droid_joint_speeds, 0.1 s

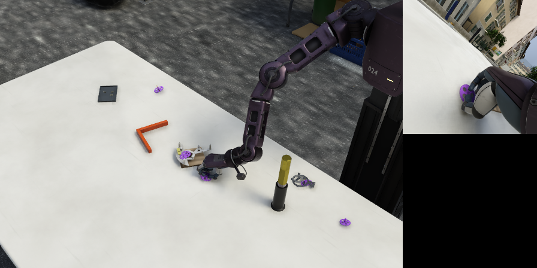R joints 57 23 -119 52 17 -61 134, 563 -280 4, 21 -24 -95, 66 -68 32, 3, tips 14 28 91, 15 51 92, 6 36 62, -9 34 55, -19 34 49. Torso joints 771. Base. Camera 1210 578 1164, -44 -60 -66, -81 59 1

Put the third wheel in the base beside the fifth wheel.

[-0.01, 0.09, 0.04, 0.12, -0.18, 0.07, 0.28, 0.95, 0.000, 0.000, 0.000, 0.000, 0.000, 0.000, 0.000, 0.000, 0.000, 0.000, 0.000, 0.000, 0.000, 0.000, 0.000, 0.000, 0.000, 0.000, 0.00]
